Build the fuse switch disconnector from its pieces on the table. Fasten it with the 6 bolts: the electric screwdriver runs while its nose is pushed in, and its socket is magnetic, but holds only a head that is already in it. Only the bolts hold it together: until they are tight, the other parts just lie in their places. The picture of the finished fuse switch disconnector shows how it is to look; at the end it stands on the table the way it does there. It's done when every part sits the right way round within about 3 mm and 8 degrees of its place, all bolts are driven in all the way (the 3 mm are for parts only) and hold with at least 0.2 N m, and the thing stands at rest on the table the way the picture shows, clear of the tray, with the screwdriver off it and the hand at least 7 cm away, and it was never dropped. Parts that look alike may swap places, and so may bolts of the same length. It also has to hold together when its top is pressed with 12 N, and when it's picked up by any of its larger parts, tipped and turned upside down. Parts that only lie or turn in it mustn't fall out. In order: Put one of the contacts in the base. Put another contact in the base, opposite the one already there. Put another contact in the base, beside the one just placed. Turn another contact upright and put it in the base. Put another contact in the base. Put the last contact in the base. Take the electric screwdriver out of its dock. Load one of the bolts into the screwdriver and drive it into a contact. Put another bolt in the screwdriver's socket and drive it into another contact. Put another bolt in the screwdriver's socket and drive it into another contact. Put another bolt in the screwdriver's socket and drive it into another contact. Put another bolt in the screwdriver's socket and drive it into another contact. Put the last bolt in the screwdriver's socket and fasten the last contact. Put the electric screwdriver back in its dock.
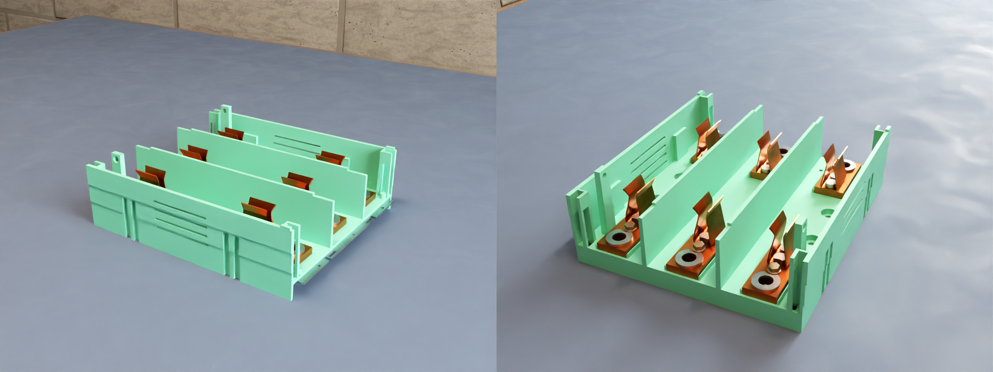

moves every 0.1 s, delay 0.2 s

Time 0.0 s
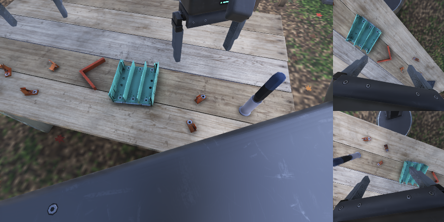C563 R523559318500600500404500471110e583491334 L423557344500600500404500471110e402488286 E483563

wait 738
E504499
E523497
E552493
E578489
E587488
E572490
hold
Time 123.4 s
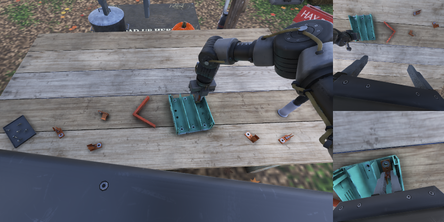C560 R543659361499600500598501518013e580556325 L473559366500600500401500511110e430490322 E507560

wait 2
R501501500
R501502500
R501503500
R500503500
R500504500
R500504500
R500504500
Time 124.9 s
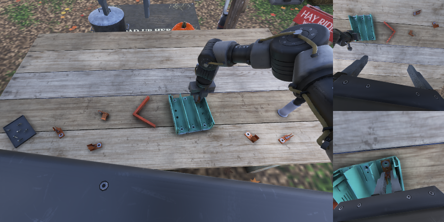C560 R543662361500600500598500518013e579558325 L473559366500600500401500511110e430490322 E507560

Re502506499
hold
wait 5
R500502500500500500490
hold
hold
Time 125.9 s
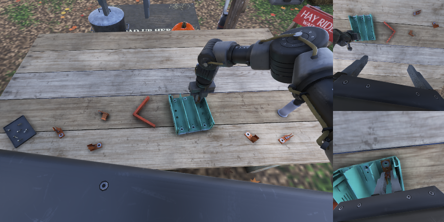C560 R543662361500600500598500518013e580560324 L473559366500600500401500511110e430490322 E507560

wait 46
R501502500500500500515
R501502500500500500506
hold
R500501500
R500497500
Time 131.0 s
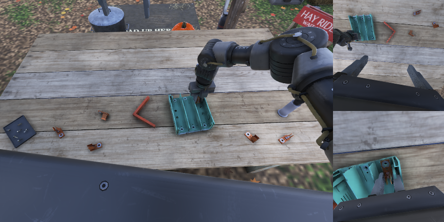C560 R543662361500600500598500518019e580560324 L473559366500600500401500511110e430490322 E507560

R499491499
R500481499
R500470500
R503466499500500500517
R509468495500501500500
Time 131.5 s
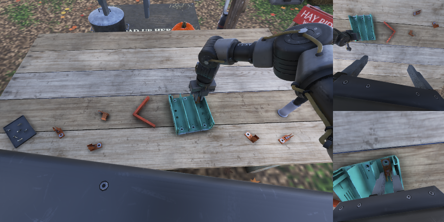C560 R543658361500600500598500518019e581558324 L473559366500600500401500511110e430490322 E507560

R521478488500503500500
R534486480500507500500
R545493474499512500500
R550498471499517500500
R551500471500520500500
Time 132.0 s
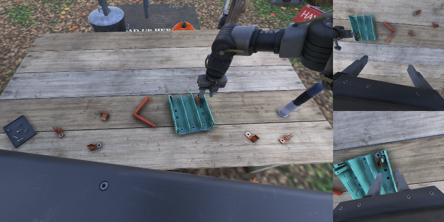C560 R550646357500600501599500514036e592549323 L473559366500600500401500511110e430490322 E507560

R552501470500522500500
R551502470500522500500e550499472
R550502471499522500500
R550502470499522500500
R550502469499522500500
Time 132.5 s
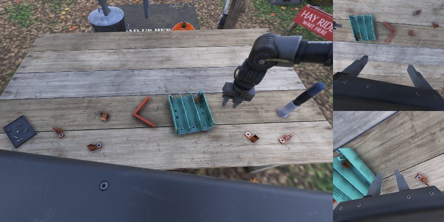C560 R577646342500600501598500478036e618549312 L473559366500600500401500511110e430490322 E507560

R551502468500522500500
R551502467500521500500
R550502467500521500500
R550503468500522500500
R551502469500522500500e531498453
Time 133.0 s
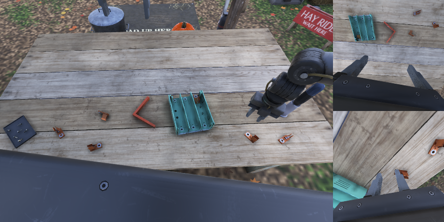C560 R601648327500600500583500445036e639550294 L473559366500600500401500511110e430490322 E507560

R552500469500522500500
R552499472500521500500
R553500477499520500500
R550502486499516500500
R543504496500511500500
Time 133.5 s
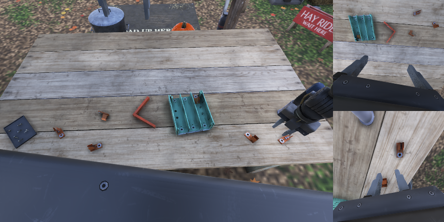C560 R623648314500600500561501421036e654550270 L473560366500600500401500511110e430490322 E507560

R533508503500506499500
R523515506500503499500
R514519505
R506517502
R501511500
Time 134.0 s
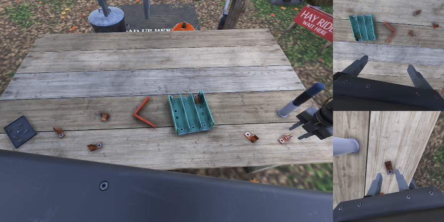C560 R643653312500600500546500411036e658551262 L473559366500600500401500511110e430490322 E507560

hold
hold
R500500500
hold
hold
hold
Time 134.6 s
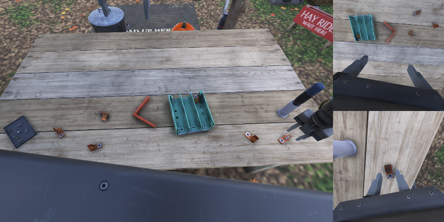C560 R644656312500600500546500411036e657553263 L473559366500600500401500511110e430490322 E507560

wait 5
R500501500
R500506500
R500512500
R500519499500501500500
R499521499
R499518499
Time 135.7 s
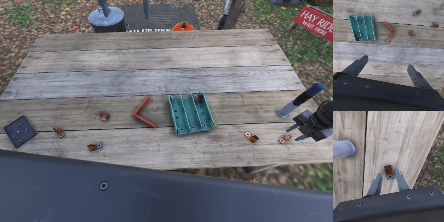C560 R644658312500600500546500411036e657554264 L473559366500600500401500511110e430490322 E507560

R499511500
R500505501
R500502500
R500501500
R500500500500500500473
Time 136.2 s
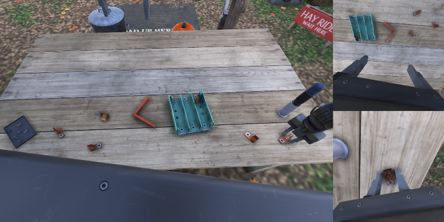C560 R643666312500600500545500411036e656558266 L473560366500600500401500511110e430490322 E507560

R500500500
hold
hold
hold
hold
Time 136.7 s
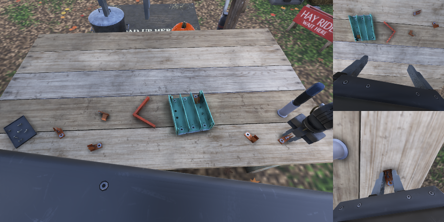C560 R644666312500600500545500411021e656558266 L473559366500600500401500511110e430490322 E507560

hold
R499500500500500500495
hold
hold
R500500500
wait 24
R500497500
R500492500
R498484500500499500500
R494478501
R485474504500497500500
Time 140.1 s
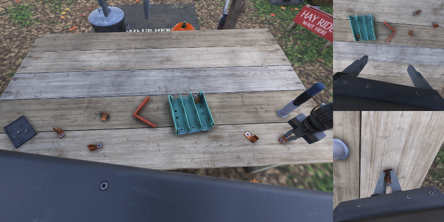C560 R644665312500600500545500411013e656558266 L473560366500600500401500511110e430490322 E507560

R472475507500493500500
R458479511500487500500
R448485513499481500500e488493529
R443488514499477500500
R443489513499476500500
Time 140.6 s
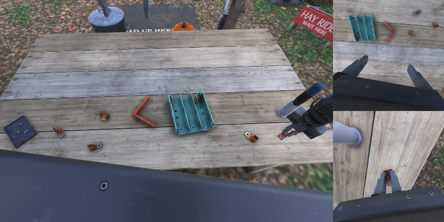C560 R636655314500600500551500414013e656554267 L473559366500600500401500511110e430490322 E507560

R443488513500476501500
R442487512500475501500e476494539
R442487512500475500500
R442488513500475500500
R442488514500476500500
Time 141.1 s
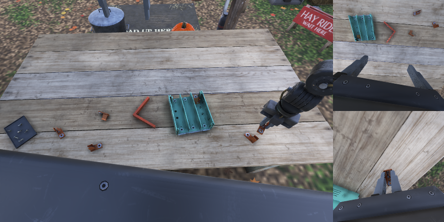C560 R607649321500600500582500442013e646552284 L473560366500600500401500511110e429490322 E507560

R444489514500476500500
R446490513500476500500
R445492513500475501500e457493536
R445494513500476501500
R443496513500477500500
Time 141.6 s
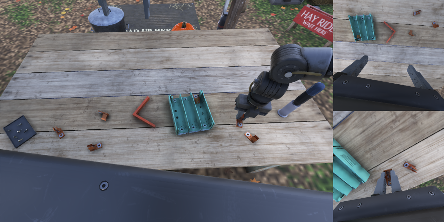C560 R580643327501600500598499480013e629549304 L473559366500600500401500511110e430490322 E507560

R445500512500480500500
R450505511500485500500
R464513509500492500500
R478523506
R490531503500499501500
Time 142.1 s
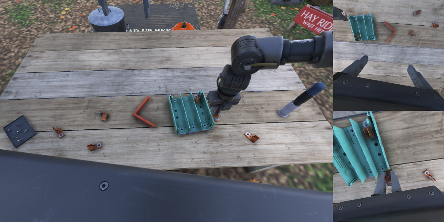C560 R554642333500600500599500515013e607548318 L473559366500600500401500511110e430490322 E507560

R496533502
R499529502
R500522501
R501513501
hold
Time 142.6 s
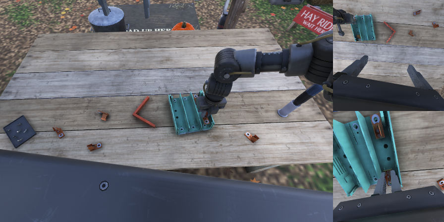C560 R547655335500600499598500518013e599558320 L473559366500600500401500511110e430490322 E507560

hold
hold
hold
hold
hold
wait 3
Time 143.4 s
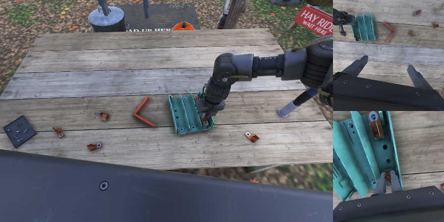C560 R548659335500600500598500518013e599561320 L473559366500600500401500511110e430490322 E507560

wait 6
R500500499
R499502498
R499505497501500499500
R499505497
R500504498
R500503500
R500504500
R500504500
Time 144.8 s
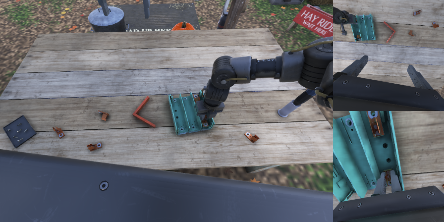C560 R547660334501600501598499518013e598562320 L473559366500600500401500511110e430490322 E507560

R500503500
hold
hold
hold
hold
hold
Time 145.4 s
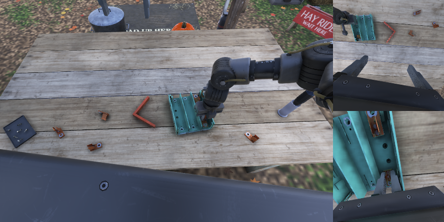C560 R547662334501600501598499518013e598563320 L473559366500600500401500511110e430490322 E507560

Re503509496
hold
hold
hold
hold
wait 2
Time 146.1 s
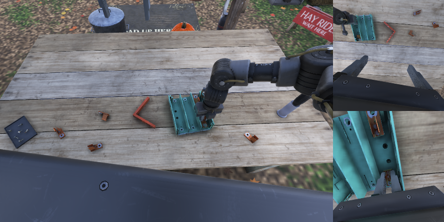C560 R547663334501600501598499518013e599566319 L473560366500600500401500511110e429490323 E507560

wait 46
R500501499500500500515
R500501499500500500506
hold
hold
hold
hold
hold
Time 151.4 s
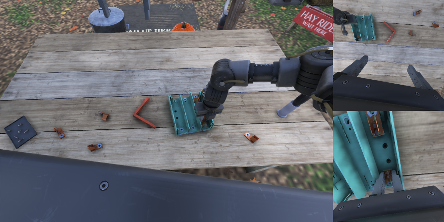C560 R547663334501600501598499518019e599566319 L473560366500600500401500511110e429490322 E507560

R500496500
R500490501
R501480501
R501469501
R505466499500499500500e509472502
R510470495500499500517e511469500
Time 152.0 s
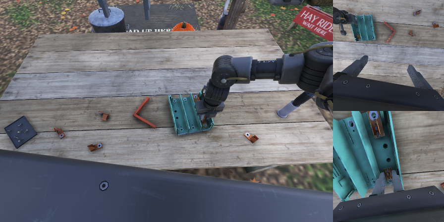C560 R548658334500600501598499518019e599564319 L473560366500600500401500511110e429490322 E507560

R523481488499496500500
R535487483499493500500e533481486
R547496479499489500500 Le501501499
R551499479500487500500
R553503477500486500500e548497471
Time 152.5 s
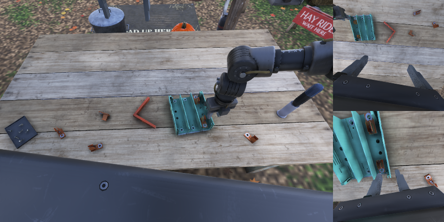C560 R558649330500600500597499524036e608554317 L473561366500600500401500511110e429492323 E507560

R555502476500486500500 Le501499499
R555503474499486500500
R554501474499486500500
R552504475499486499500
R551505477499487499500
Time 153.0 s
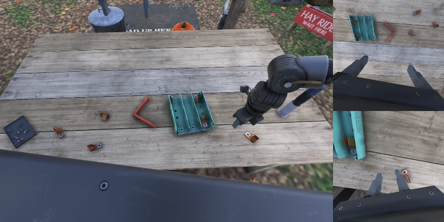C560 R583648319500600501589500546036e631549302 L473559366500600500401500512110e430490322 E507560

R543510482500491500500
R531516486500495500500
R517518491
R506516497
R501511500
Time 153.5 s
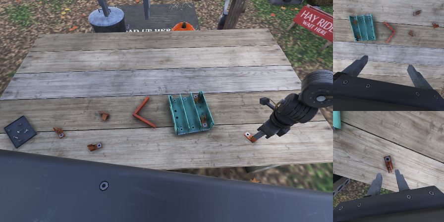C560 R603652310500600500581500559036e647551284 L473559366500600500401500511110e429490322 E507560

R499505501
hold
hold
hold
hold
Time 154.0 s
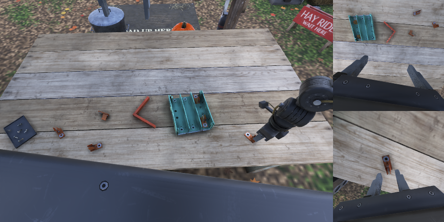C560 R604656309501600500581500559036e647553283 L473560366500600500401500511110e430490322 E507560

hold
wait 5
R500503500500499500500
R500509502
R500516502
R500522502
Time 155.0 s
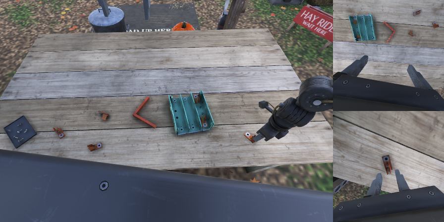C560 R604656309501600500580500560036e647554283 L473560366500600500401500511110e430490322 E507560

R500522500
R499517500
R499510500
R499505501
hold
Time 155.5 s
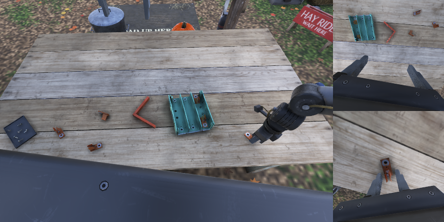C560 R604665310501600500580500560036e645559285 L473560366500600500401500511110e430490322 E507560

hold
R500500500
R500500500500500501473
hold
hold
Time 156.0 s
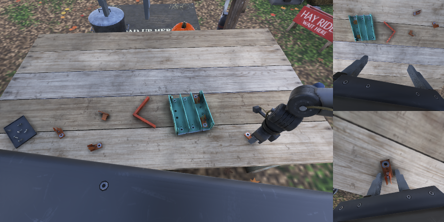C560 R604667310500600500580500560036e645560285 L473560366500600500401500511110e430490322 E507560

hold
hold
hold
R500500500500500499495
hold
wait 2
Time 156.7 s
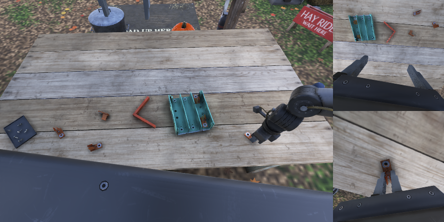C560 R604667310500600500580500560014e645560285 L473560366500600500401500511110e430490322 E507560

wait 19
R500499500500500500490
R500494500
R499488501
R497480502500502500500e501485502
R492474503500506500500
R482473506500518500500
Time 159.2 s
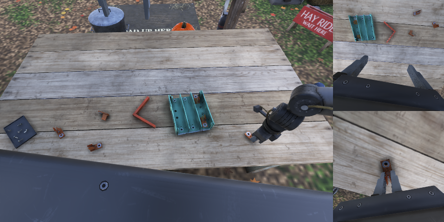C560 R604665310500600500580500560014e645559285 L473560366500600500401500511110e430490322 E507560

R473477508500531500500
R468482511500542500500
R467487511500549500500
R467490510500551500500e478498526
R467490509500552500500
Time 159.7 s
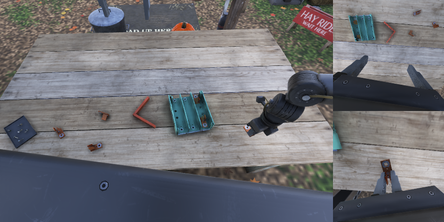C560 R596655313500600500594500535014e642554291 L473560366500600500401500511110e430490322 E507560

R468490509500552500500
R468492508500552500500
R469493509500552500500
R471493509500552500500e476500519
R471492509500552500500e474491520
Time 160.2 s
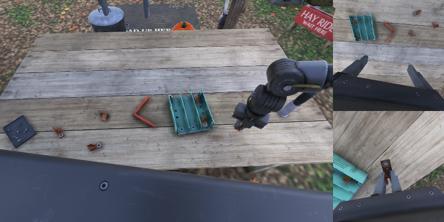C560 R579649318500600500584500446014e631553302 L473559366500600500401500511110e430489322 E507560

R470491509500552500500e472487521 Le500500500
R468490509500552500500
R467490509500552501500e471490519
R467490510500553501500e468486518
R468493511500553500500
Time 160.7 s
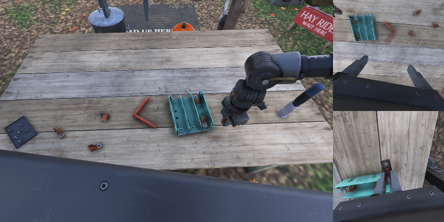C560 R565646322500600500514500401014e618551312 L473560366500600500401500511110e430490322 E507560

R468493510500552500500
R468496509500552500500e468495514
R468496510500552500500e467492513 Le502502498
R468498511500551500500
R468505509500543500500
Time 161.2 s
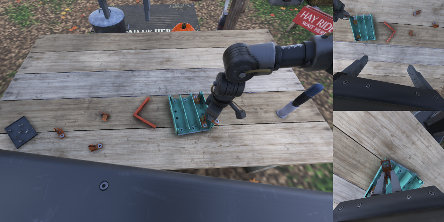C560 R549643327500600500434500425014e604549319 L473561366500600500401500511110e429491322 E507560

R469509510500532500500
R477520507500519500500
R487527504501509500500e485520502
R496533501501503501500
R500533501
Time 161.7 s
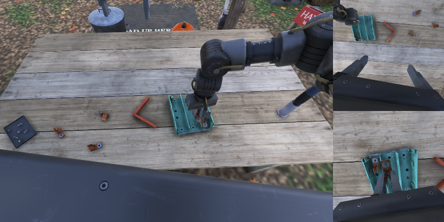C560 R535645332500600499402500479014e589552324 L473559366500600500401500511110e430490322 E507560

R501526500
R500518499
R499508499
R499503500
hold
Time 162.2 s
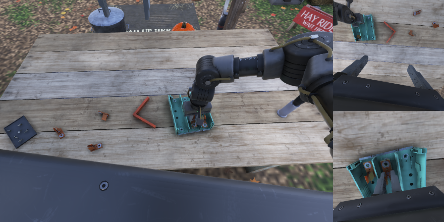C560 R534659332499600500402499482014e587562323 L473560366500600500401500511110e429490322 E507560

hold
hold
hold
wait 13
R499501498500501499500
R499503497
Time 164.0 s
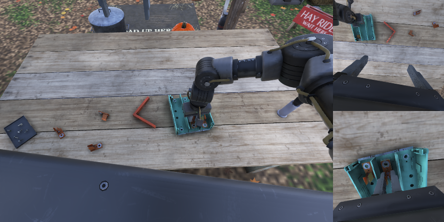C560 R534660332499600500402499482014e587563323 L473560366500600500401500511110e430490322 E507560

R499505497
R500505498
R500504499
R500504500
R500503500
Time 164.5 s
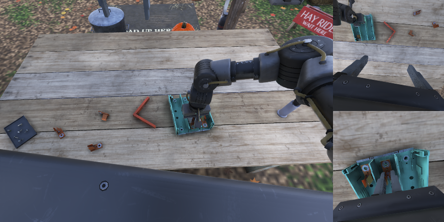C560 R533662331500600500402500483014e586564323 L473560366500600500401500511110e430490322 E507560

R500503500
hold
hold
hold
hold
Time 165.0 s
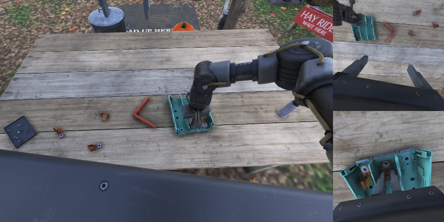C560 R533663331500600500402500483014e585565322 L473560366500600500401500511110e430490322 E507560

hold
Re508525493
hold
hold
hold
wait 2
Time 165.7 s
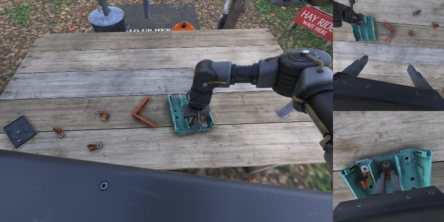C560 R533662331500600500402500483014e587570321 L473559366500600500401500511110e430490322 E507560

hold
hold
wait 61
R500500499500500500515 L499501499500500500460
R500500499500500500505 L497505498500500500460
R500498500 L494512496501500500460e488501500
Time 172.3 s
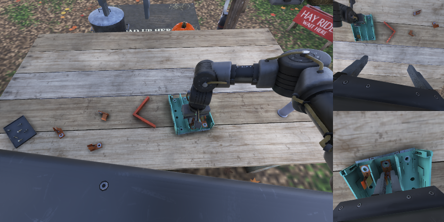C560 R533663331500600500402500483014e587571321 L473559366500600500401500511110e430490322 E507560

R500493500e499489503 L488523492502501500460e477501498
R500485500e499479505 L483533488503501499460e469503497
R500474499 L477541486504502498473
R501465499500500500540e503467506 L475545486506503497500
R510463500500499500540 L475545486507503497500e456523500
